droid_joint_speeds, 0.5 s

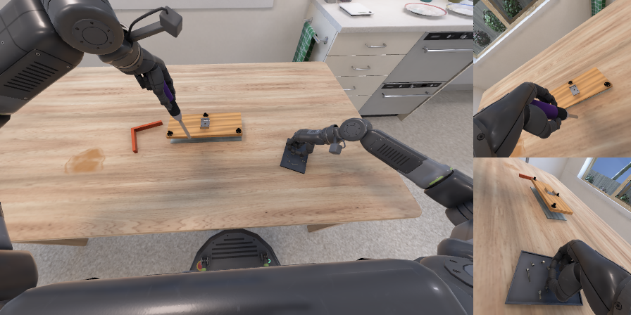R joints 41 64 -49 100 95 -49 -27, 453 -260 12, -9 19 -98, 68 73 7, 0, tips 18 39 106, 19 52 108, 7 44 66, -10 42 59, -21 41 54. L joints 96 44 -66 116 72 -100 72, 468 151 274, -10 -8 -99, -99 -9 11, 23, tips 16 -28 124, 23 -66 125, 6 -66 124, -10 -43 56, -22 -42 51. Torso joints 238. Base. Head -3 53. Camera 110 -5 551, 53 -3 -85, -6 -100 0

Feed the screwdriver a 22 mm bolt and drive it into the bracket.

[-0.09, -0.17, -0.07, 0.42, -1.15, 0.14, 1.65, 1.00, 0.000, 0.000, 0.000, -0.001, 0.002, -0.001, 0.000, 0.000, 0.000, 0.000, 0.000, 0.000, 0.000, 0.000, 0.000, -0.63, 0.30, 0.26, 0.08, 0.13, 0.83, 0.22, 0.91, 0.000, 0.000, 0.000, 0.000, 0.000, 0.000, 0.000, 0.000, 0.000, 0.000, 0.000, 0.000, 0.000, 0.000, 0.000, 0.000, 0.000, 0.000, 0.000, 0.00, 0.00]
